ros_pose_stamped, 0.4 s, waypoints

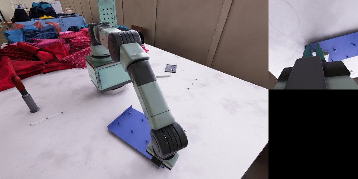R 601 -98 33, -19 14 -97, -94 -32 14, 20. Camera 772 -308 553, -69 44 -58, 56 83 -3
pose: {position: {x: 0.6011, y: -0.0978, z: 0.0326}, orientation: {x: 0.803, y: -0.584, z: -0.119, w: 0.001}}
gripper: {position: 0.0203}

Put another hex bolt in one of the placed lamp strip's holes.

pose: {position: {x: 0.5975, y: -0.0916, z: 0.0623}, orientation: {x: 0.802, y: -0.585, z: -0.119, w: 0.010}}
